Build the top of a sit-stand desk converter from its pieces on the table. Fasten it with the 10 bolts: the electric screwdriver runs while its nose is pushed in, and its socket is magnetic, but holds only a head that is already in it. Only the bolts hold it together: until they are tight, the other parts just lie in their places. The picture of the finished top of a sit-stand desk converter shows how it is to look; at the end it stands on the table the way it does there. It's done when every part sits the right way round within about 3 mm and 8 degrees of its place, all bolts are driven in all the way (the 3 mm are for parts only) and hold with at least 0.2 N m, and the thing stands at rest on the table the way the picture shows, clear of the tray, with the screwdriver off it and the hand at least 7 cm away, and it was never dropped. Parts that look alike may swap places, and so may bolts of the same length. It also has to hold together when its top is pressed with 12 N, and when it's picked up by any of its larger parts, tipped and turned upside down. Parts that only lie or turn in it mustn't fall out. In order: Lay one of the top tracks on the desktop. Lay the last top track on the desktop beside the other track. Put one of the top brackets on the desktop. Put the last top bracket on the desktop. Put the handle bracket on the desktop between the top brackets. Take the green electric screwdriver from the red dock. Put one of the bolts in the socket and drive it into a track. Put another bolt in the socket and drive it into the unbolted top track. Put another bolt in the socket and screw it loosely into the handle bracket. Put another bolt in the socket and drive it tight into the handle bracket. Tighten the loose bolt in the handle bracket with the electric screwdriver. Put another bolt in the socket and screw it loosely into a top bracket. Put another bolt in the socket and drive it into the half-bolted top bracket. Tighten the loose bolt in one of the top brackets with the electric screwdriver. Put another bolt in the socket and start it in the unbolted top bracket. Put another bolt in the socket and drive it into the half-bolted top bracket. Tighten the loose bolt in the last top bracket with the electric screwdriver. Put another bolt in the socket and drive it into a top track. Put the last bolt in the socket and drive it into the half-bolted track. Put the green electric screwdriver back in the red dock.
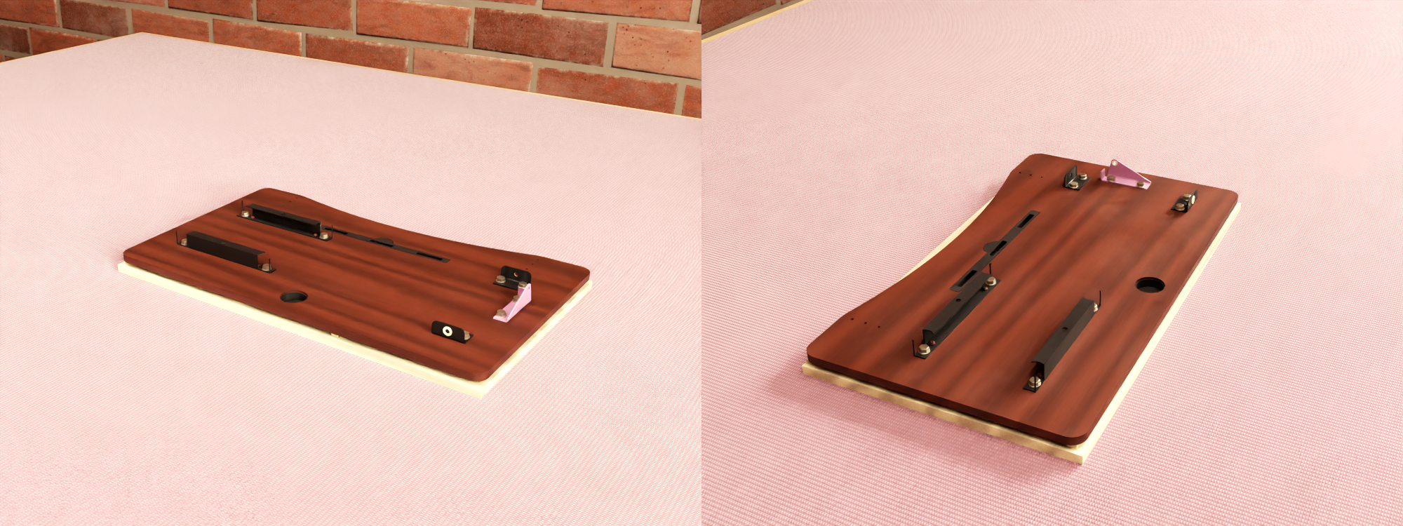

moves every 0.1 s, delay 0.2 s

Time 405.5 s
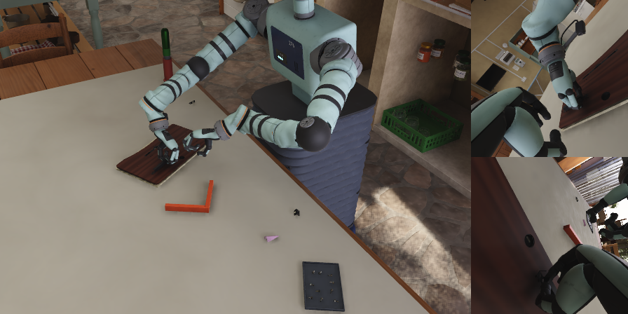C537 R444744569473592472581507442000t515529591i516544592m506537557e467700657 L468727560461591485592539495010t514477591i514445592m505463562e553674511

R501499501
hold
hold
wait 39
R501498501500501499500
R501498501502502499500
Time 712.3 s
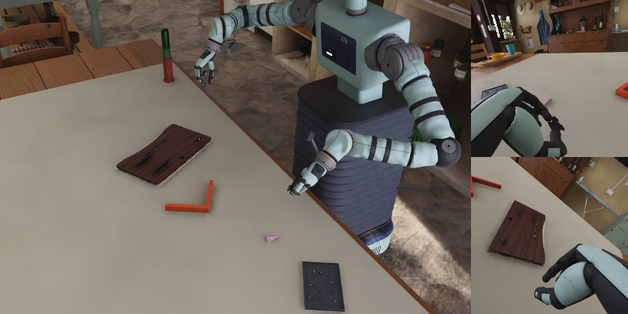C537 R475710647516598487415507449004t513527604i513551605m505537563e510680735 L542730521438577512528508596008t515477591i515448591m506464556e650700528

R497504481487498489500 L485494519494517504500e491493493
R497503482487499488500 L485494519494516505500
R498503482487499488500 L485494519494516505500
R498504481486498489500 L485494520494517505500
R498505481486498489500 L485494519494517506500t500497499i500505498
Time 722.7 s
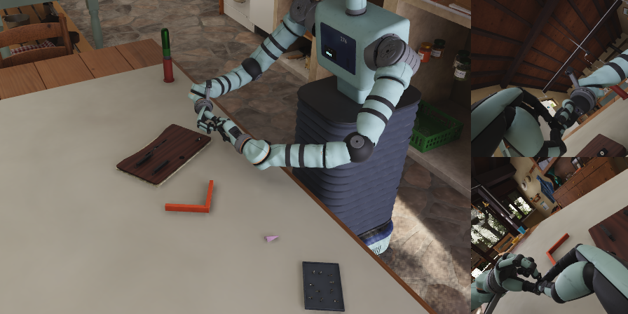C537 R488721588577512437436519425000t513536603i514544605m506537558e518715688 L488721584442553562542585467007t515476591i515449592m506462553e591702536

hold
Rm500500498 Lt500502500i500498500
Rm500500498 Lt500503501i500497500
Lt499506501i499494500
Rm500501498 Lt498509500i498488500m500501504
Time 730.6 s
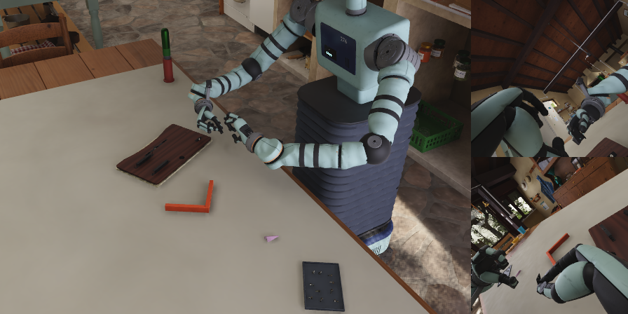C537 R488721588577512437436519425000t513534604i514544605m506537555e518715688 L497713574442553562542585468024t513486591i513436592m506464562e600697527

L493479487507488498500e504497496
L493474481509484497500
L494473477511482494500e510495493
L497474475513480490500
L503478473513479486500
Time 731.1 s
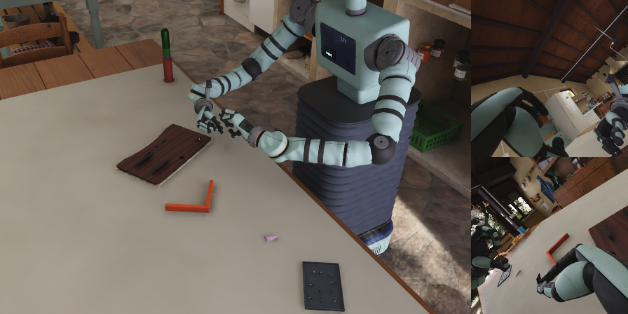C537 R488721588577512437437519425000t513535604i514544605m506537555e518715688 L493703567432549555551585488024t513486591i513435592m506464562e604696525

L510484472511480482500e518490490
L518492473509481478500
L527501473505482474500e521485489
L534506470500483472500e523482489
L542508470496485471500e524478490
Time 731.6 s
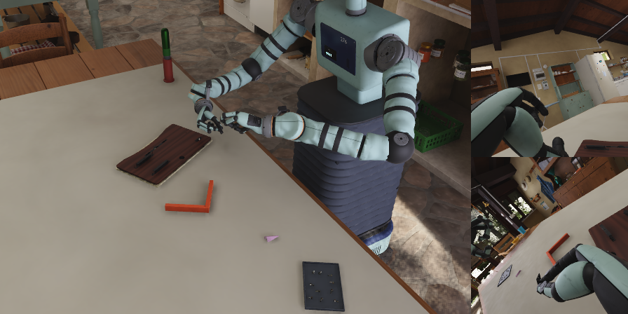C537 R488721588577512437437519425000t513535604i514544605m506537555e518716688 L498696551433563540574561527024t513486591i513435592m506464562e613690520

L548507471493487471500e523476490
L551506474491489472500e522476492
L551503478490491474500e519477494
L549499482489493476500e516478495
L543498486489496479500e511482497
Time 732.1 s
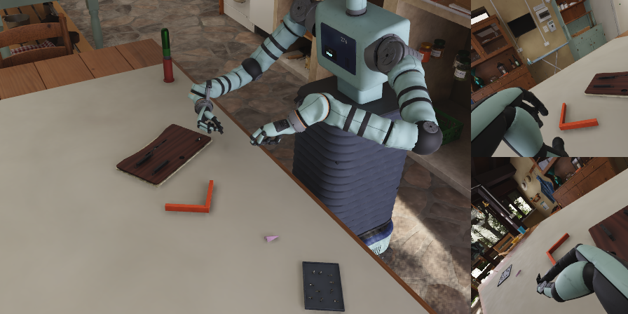C537 R488721588577512437436519425000t513535604i514544605m506537555e518716688 L524701535467593518587522544024t513486591i513435592m506464562e627679515

L535497490491498482500e508485498
L527496493493498487500e505489499
L517496496495499492500
L508497498498499496500
hold
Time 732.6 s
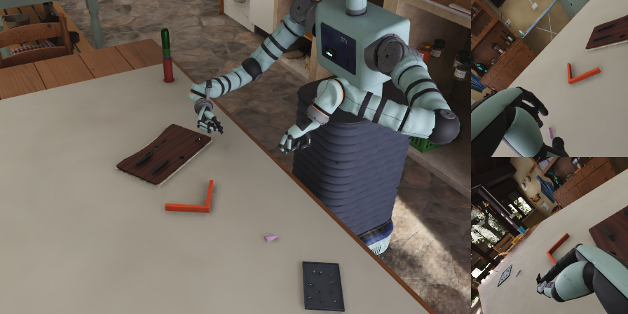C537 R488721588577512437437519425000t513535604i514544605m506537555e518715688 L544701528497600501588502548024t513486591i513435592m506464562e636669513

L500498501500500499500
hold
Rt501505498
hold
hold
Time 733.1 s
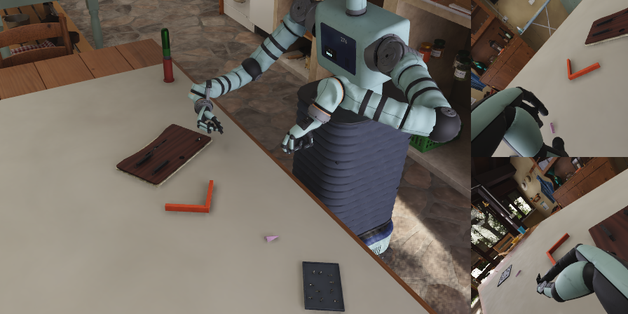C537 R488721588577512437436519425000t513535604i514544605m506537555e518716688 L545701528500600501588500548024t513486591i513435592m506464562e636668513

hold
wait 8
R500498501499500501500 L499499502
R499499502499500503500 L496501505500501501500
R498500504498500506500 L490503511501503501500
R496499506497500509500 L483506517503504502500
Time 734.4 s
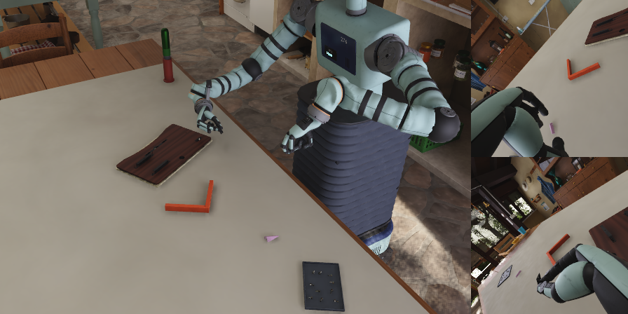C537 R487721588577512437436518425000t513535604i514545605m506537555e518716688 L545701528500600501588500548024t513486591i513435592m506464562e635668513

R493499507496500513500 L477509521503505503500
R492499508494500516500 L473511525503507503500e470529506
R492500509494500517500 L470512528504507503500
R492500509494500517500 L469511529505507504500
R492499509494499517500 L469511529504508505500
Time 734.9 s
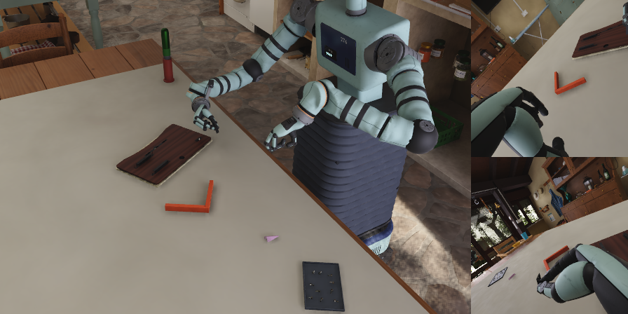C537 R484722591573525436435497424000t513535604i514545605m506537555e519717688 L533707539496600506592501539024t513486591i513435592m506464562e624678514

R492500509495498518500 L470512529504507505500
R492500509495498518500 L470512530504507505500
R492500509495498517500 L470513529504507504500
R492500509496497518500 L470513528504507504500
R492500508496497518500 L469512528504507505500
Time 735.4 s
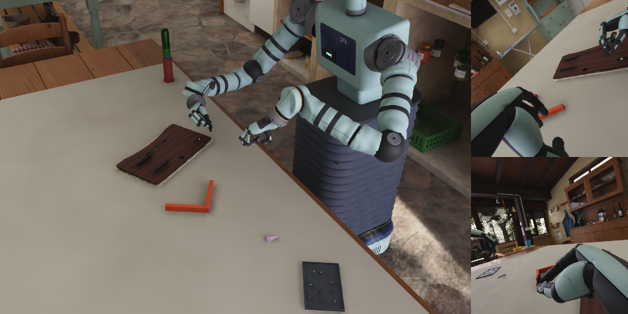C537 R478723595563541434443467425000t513535604i514545605m506537555e520717687 L515714555491598515596505526024t513486591i513435592m506464562e608690521

R492500508496497518500 L469512528504507506500
R493500508496496518500 L470513528503507506500
R493500508497496517500 L471513528503507506500
R493500508497496517500 L470513528504507506500
R493499508497495518500 L469513528504507506500
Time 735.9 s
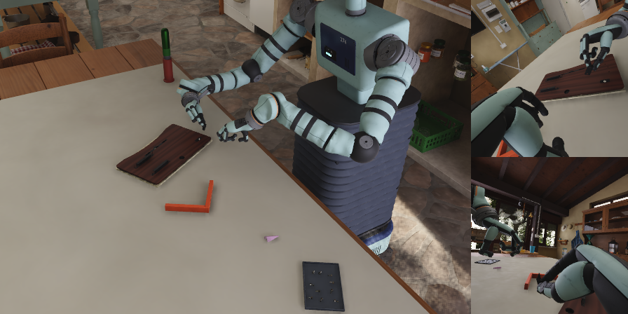C537 R473725599551555434463445425000t513535604i514545605m506537555e518716686 L497722570485596524598512513024t513486591i513435592m506464562e594699532

R493500508498495518500 L469513528503506506500
R493500509499495518500 L471512526503506505500
R493500509499494518500 L475510523503505505500
R493500508499494517500 L480508518502504505500
R493500507499494517500 L487505511501503503500
